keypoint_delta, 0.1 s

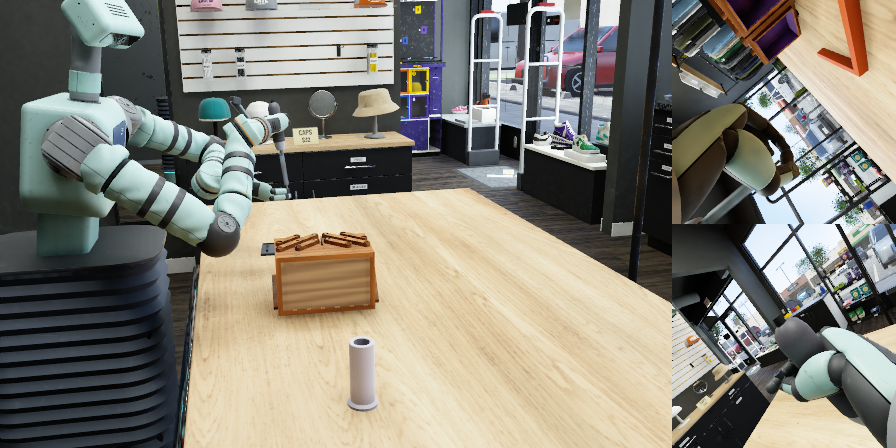R -167 186 1668, -24 8 97, 96 -10 24, 0, tips 11 46 97, 17 25 96, 5 35 64. L -129 366 1613, 81 17 56, -57 0 82, 0, tips 15 -35 90, 16 -44 92, 6 -36 59. Base. Camera 543, -1 27 96, 100 3 0

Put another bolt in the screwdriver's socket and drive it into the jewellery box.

R500498500500500500500500500t509513493i501493495m500500497 L500500500t499499499i500501499m500500500 B500500500
